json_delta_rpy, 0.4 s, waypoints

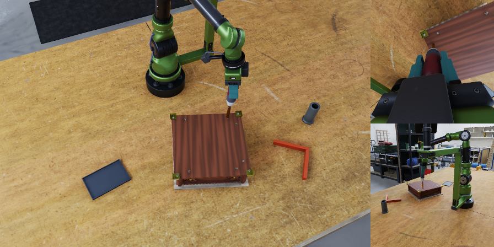R 332 122 244, 9 12 -99, 85 -53 1, 34. Camera 943 -341 1097, -53 24 -81, 41 91 1

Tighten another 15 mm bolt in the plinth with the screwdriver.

{"arm": {"position": {"x": -2.2, "y": -0.7, "z": -3.0}, "rotation": {"roll": 0.4, "pitch": -0.1, "yaw": 0.0}, "grip": 0.26}}
